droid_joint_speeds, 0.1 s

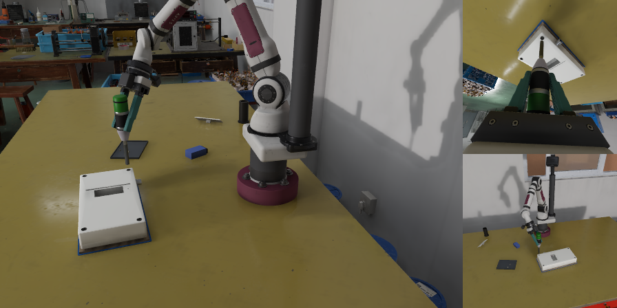R joints 34 19 115 27 56 -121, 379 -109 946, 37 35 -86, -69 73 0, 36. Camera 314 918 1303, -20 -89 -41, -97 22 0

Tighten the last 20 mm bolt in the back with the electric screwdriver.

[0.01, 0.06, 0.04, 0.08, -0.08, -0.07, 1.00]
